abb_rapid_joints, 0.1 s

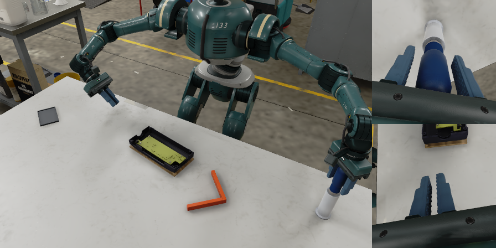R joints 48 65 -52 94 -58 72 -75, 450 -246 114, 1 77 -64, 100 -1 0, 9. L joints 79 67 -65 52 -103 99 117, 463 616 155, 0 0 -100, -71 -70 0, 54. Torso joints 325. Base. Camera 1180 531 854, -66 -39 -64, -51 86 0
T_ROB_R: MoveAbsJ [48.3,65.4,-52.4,93.9,-58.4,72.2,-75.0], vmax, fine, tool0;
T_ROB_R: g_MoveTo 9.3;
T_ROB_L: MoveAbsJ [78.7,67.3,-65.0,51.7,-102.5,98.7,117.2], vmax, fine, tool0;
T_ROB_L: g_MoveTo 54.3;
Set_torso [325.3];
Set_base [0.0,0.0,0.0];

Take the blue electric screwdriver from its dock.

T_ROB_R: MoveAbsJ [48.4,65.3,-52.4,93.8,-58.5,72.3,-74.9], vmax, fine, tool0;
T_ROB_R: g_MoveTo 9.7;
T_ROB_L: MoveAbsJ [78.7,67.3,-65.0,51.6,-102.5,98.7,117.1], vmax, fine, tool0;
T_ROB_L: g_MoveTo 14.3;
